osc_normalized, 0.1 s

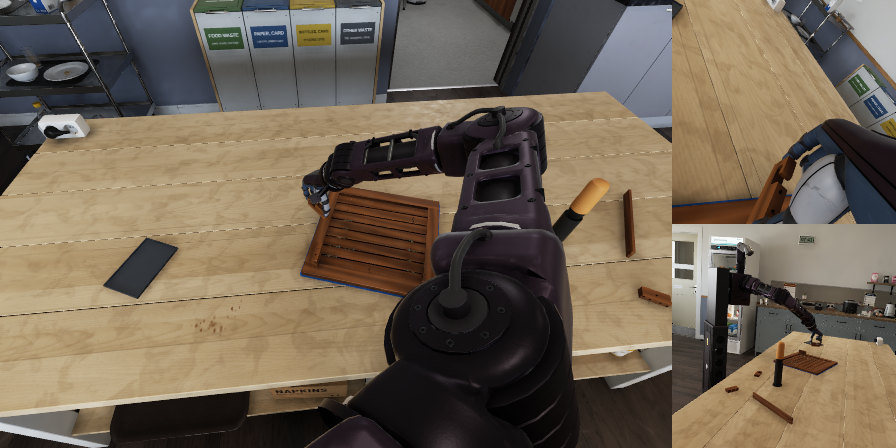R 471 -444 866, -1 1 -100, 98 -20 -1, 39, tips 13 4 104, 12 73 105, 5 38 53, -9 36 47, -18 35 42. Base. Head -51 50. Camera 99 -63 1428, 41 -50 -77, -77 -63 0

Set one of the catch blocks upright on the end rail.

[0.001, -0.063, -0.009, 0.002, -0.003, -0.109, 0.41, 0.000, 0.000, 0.000, 0.000, 0.000, 0.000, 0.000, 0.000, 0.000, 0.000, 0.000, 0.000, 0.000, 0.000, 0.000, 0.000, 0.000, 0.000, 0.000, 0.000]
